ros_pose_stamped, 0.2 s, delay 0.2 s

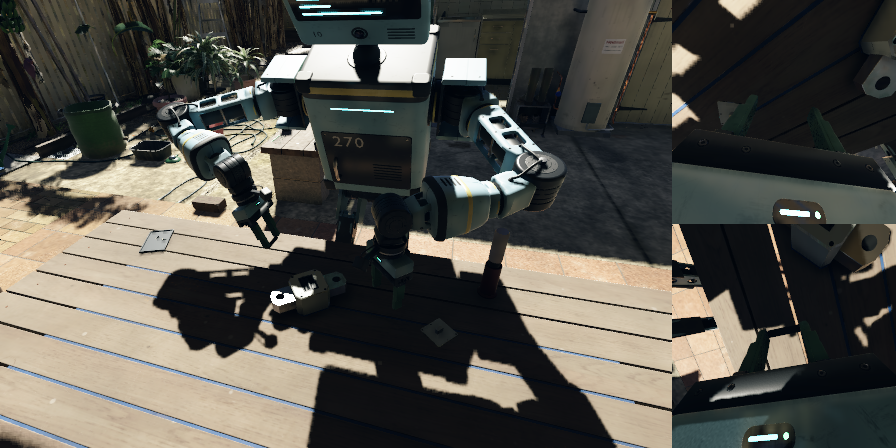R 372 -210 100, 2 38 -92, 100 -9 -1, 43. L 494 136 89, 0 -1 -100, -71 -70 1, 70. Base. Camera 1108 221 690, -79 -26 -55, -28 96 -4
right_pose: {position: {x: 0.3723, y: -0.2102, z: 0.0997}, orientation: {x: -0.724, y: -0.662, z: -0.140, w: 0.136}}
right_gripper: {position: 0.0434}
left_pose: {position: {x: 0.4938, y: 0.1360, z: 0.0894}, orientation: {x: 0.922, y: -0.388, z: 0.001, w: 0.004}}
left_gripper: {position: 0.0704}
base: {forward: 0.0000, left: 0.0000, turn_left: 0.000}

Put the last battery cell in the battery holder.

right_pose: {position: {x: 0.3968, y: -0.1780, z: 0.1007}, orientation: {x: -0.873, y: -0.463, z: -0.131, w: 0.085}}
right_gripper: {position: 0.0338}
left_pose: {position: {x: 0.5025, y: 0.2271, z: 0.0721}, orientation: {x: 0.931, y: -0.365, z: -0.004, w: 0.002}}
left_gripper: {position: 0.0774}
base: {forward: 0.0000, left: -0.0001, turn_left: 0.000}
